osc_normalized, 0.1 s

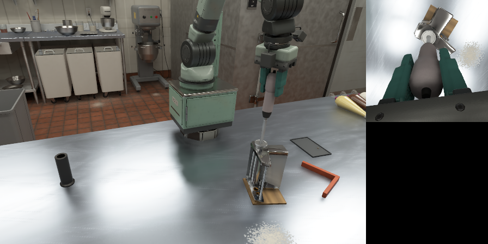R 439 8 357, -6 13 -99, 94 35 -1, 35. Camera 975 -466 579, -84 32 -44, 35 94 1

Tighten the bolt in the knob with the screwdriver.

[0.000, 0.000, 0.000, 0.000, 0.000, 0.000, 0.46]
